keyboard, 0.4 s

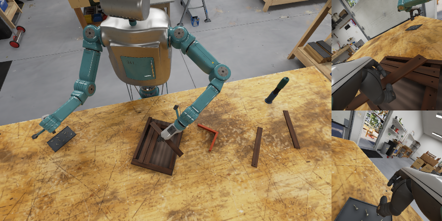R -704 889 468, -25 97 -2, -59 -14 80, 21, tips 16 22 106, 17 72 108, 7 44 74. L -30 888 395, -21 97 11, 74 8 67, 13, tips 17 -27 107, 17 -66 108, 7 -45 63. Base. Camera 961, -2 84 54, 100 3 0

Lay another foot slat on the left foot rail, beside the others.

R> x1 L> x13 B 10 -34 -5.5
